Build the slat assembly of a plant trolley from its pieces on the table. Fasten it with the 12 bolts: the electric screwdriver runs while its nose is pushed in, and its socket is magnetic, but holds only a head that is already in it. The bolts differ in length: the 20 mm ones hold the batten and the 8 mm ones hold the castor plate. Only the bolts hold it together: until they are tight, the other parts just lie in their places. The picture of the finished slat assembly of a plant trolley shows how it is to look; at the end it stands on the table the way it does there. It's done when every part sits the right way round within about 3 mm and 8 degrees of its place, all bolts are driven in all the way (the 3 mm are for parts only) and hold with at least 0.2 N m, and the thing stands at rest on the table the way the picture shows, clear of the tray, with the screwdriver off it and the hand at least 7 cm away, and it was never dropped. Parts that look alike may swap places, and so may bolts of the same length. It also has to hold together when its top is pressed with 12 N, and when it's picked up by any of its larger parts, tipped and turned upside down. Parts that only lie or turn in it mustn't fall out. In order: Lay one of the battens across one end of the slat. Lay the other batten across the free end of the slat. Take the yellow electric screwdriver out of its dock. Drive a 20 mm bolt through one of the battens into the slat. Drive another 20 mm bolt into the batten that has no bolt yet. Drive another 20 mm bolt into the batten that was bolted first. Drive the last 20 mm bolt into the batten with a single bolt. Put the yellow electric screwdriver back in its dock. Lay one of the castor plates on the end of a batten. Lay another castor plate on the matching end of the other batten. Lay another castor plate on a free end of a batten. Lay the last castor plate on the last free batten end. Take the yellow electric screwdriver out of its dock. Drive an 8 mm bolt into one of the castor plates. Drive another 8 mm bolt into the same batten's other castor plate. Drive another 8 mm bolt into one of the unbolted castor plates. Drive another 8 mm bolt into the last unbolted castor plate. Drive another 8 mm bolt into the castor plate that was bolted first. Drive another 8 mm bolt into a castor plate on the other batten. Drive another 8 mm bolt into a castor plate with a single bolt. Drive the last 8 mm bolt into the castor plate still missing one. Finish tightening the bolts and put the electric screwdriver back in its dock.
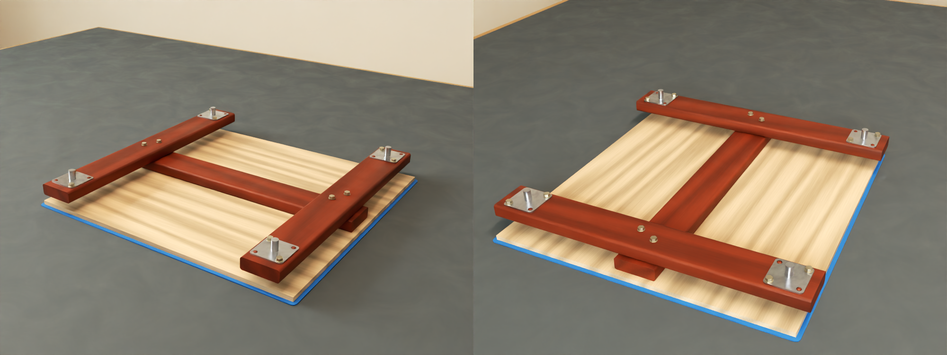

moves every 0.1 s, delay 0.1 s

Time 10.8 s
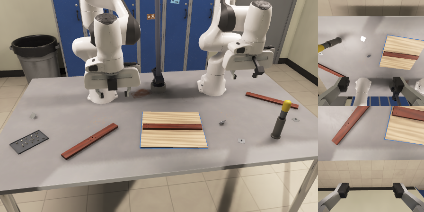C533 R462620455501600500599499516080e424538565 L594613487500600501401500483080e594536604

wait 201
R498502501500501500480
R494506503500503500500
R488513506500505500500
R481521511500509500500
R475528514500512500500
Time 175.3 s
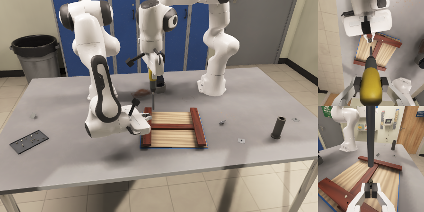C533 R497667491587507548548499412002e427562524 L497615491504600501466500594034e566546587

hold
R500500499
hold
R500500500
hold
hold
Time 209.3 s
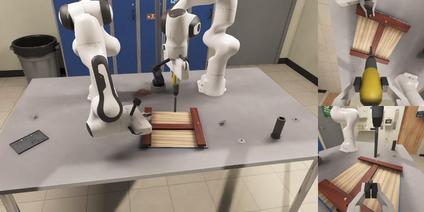C533 R497667491588507548548500412002e426562524 L519621499504600502466500594034e580540594

L460481487
L466488488e472511490
L473496490
L479500492
L486502495
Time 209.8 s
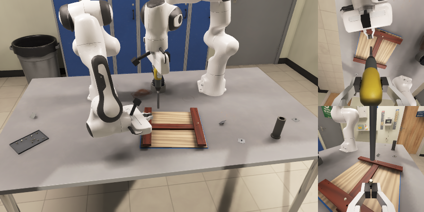C533 R497667491588507548548500412002e426562524 L502615493504600502466500594034e568544589

L493501497
L498500499
hold
L500499500
hold
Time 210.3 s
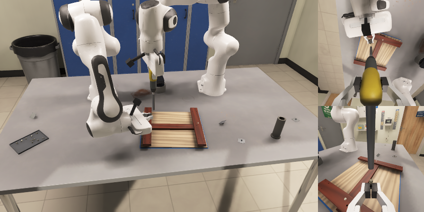C533 R497667491588507548548500412002e426562524 L498615491504600501466500594034e565546588

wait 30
L499500500
L497501498
L495503497
L494505497
L495506497
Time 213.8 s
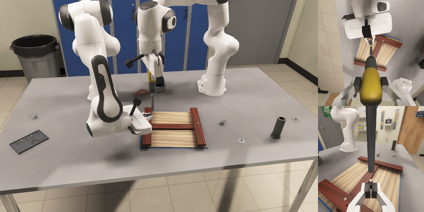C533 R497667491588507548548500412002e426562524 L496617490504600502466500594034e564547587

L497505498
L499505499
R500499500 L499504500
L500504500
L500504501
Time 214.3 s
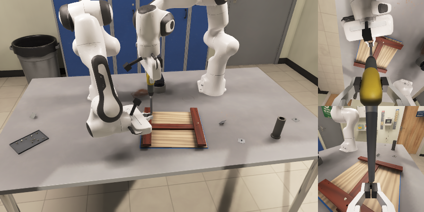C533 R497667491588507548548500412002e426562524 L495619490504600501467500594034e562548586

L500506501
L500508501
L500509501
hold
hold
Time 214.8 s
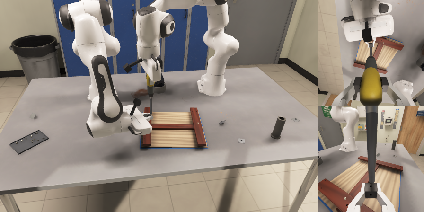C533 R497667491588507548548500412002e427562524 L495621490504600501466500594034e562548586

hold
L500504500
L500500500
L500498500500500500500
hold
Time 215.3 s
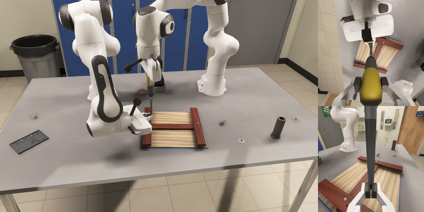C533 R497667491588507548548500412001e427562524 L495620490504600501466500594034e562548586

hold
R500500500
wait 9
L500499500
R500499500500500500514 L500498500
R500500500500500500509
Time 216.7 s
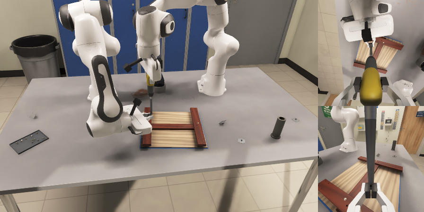C533 R497667491588507548548500412001e426562524 L495620490504600501466500594034e563548586

hold
hold
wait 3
R497500499 L500496500
R494499496 L500493500
R487499492 L499493503
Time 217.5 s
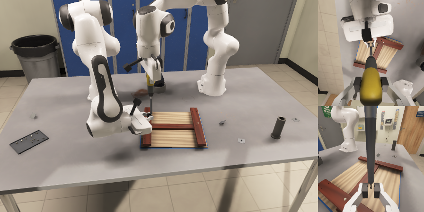C533 R496667490588507548548500412010e426562524 L495619490504600501466500594034e563548586

R480499489 L497497508
R470500489498500503500 L494508516
R463502491496499506500 L492521522
R456505494494499508500 L490531526
R451509497492500511500 L489535527
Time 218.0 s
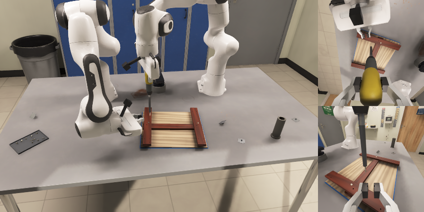C533 R484667486587512548548499412010e422561524 L493622496504600501466500594034e564546588

R448510498490500513500 L491532522
R447510499490499514500 L495528515
R446510499490499515500 L498520508
R447510499490498515500 L499513504
R447509499490498515500 L500506501
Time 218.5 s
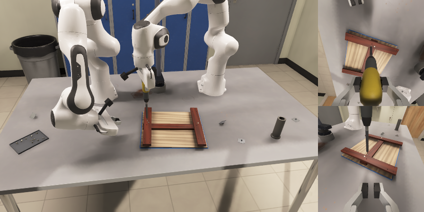C533 R454672484580541543549495413010e417553533 L489639506504600501466500594034e562547590

R447510499490499515500 L500502500
R446509498489499515500
R446509498490498515500
R446509498490498516500
R446510498490498516500
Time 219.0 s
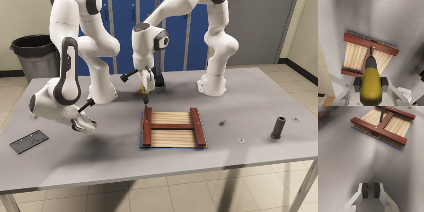C533 R429676483567565536552493415010e414550538 L489640506504600501466500594034e562547590

R446510498490498515500
R446510497491498515500
R446510498491498516500
R446509498490498516500
R445509498490498516500
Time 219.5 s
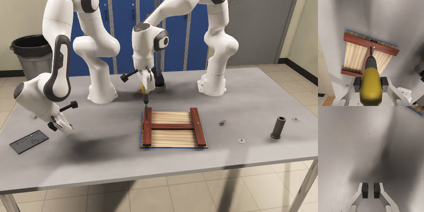C533 R397682482543587523557493418010e410548541 L489640506504600501466500594034e562547590

R445509498491498516500
R446510498491498516500
R446509498491498516500
R446510498491498515500
R448510498491498515500
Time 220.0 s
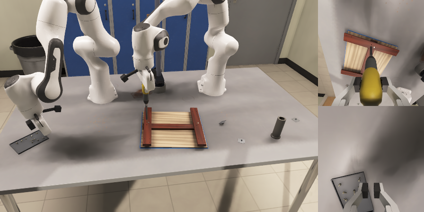C533 R371686481520597510561496421010e407549539 L489640506504600501466500594034e562547590

R456512498493499513500
R468514499495499510500
R482514499497499506500
R493511500
R499506499
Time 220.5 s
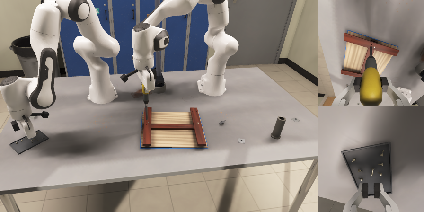C533 R351692480501600500563499423010e402554533 L489640506504600501466500594034e562547590

R500503500499500501500
hold
hold
hold
hold
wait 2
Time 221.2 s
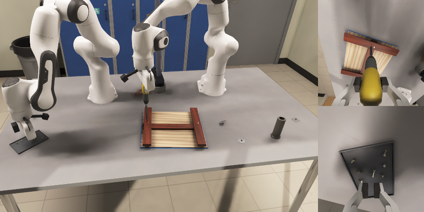C533 R350694480500600499564499423010e402555532 L489640506504600501466500594034e562547590

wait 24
R500503500 L500502501
R500507499 L500505501
R500509499 L499507501
R500509499 L499506501
R500508500 L500504500
R500506500 L500503500
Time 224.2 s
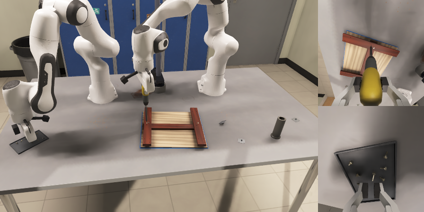C533 R351698479500600499564499423010e400558529 L488643506504600501466500594034e561547589

R499504500 L499502499
R500504501
R500503501 L501500499
R501503500 L502500500
L501500501
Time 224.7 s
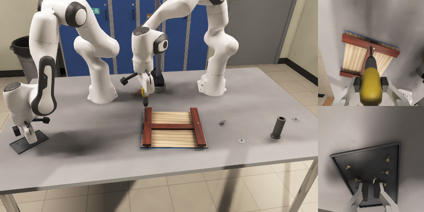C533 R350699479500600499563499423010e400559529 L489644506504600501466500594034e560548589

L500500502
hold
R500504501501500500490 L499501501
L499501500
L499501499
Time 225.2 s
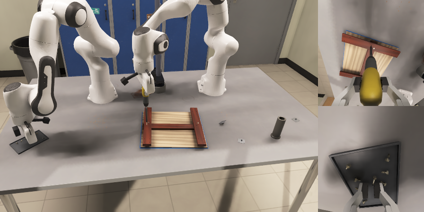C533 R350699479500600499563499423010e400559529 L488645506504600501466500594034e560548589

hold
L500500500
hold
hold
L500499500
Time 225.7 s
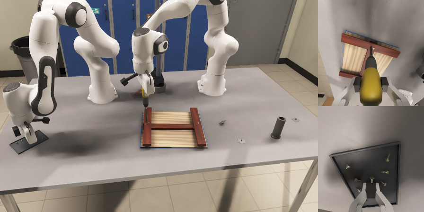C533 R350699479500600499563499423000e400559529 L488645506504600501466500594034e560548589

hold
hold
hold
hold
hold
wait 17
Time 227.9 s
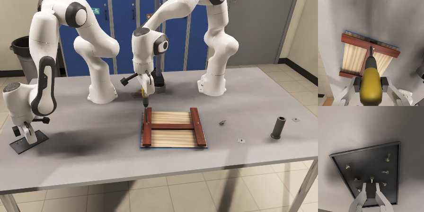C533 R350699479500600499563499423000e400559529 L488645506504600501466500594034e560548589

hold
hold
hold
hold
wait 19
R501504501
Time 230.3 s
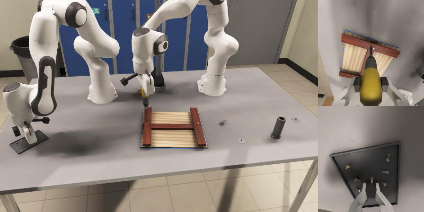C533 R350699479500600499563499423000e400559529 L488645506504600501466500594034e560548589

hold
hold
hold
hold
hold
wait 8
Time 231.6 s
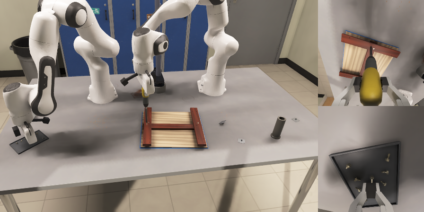C533 R350699479500600499563499423000e400559529 L488645506504600501466500594034e560548589

hold
hold
hold
hold
hold
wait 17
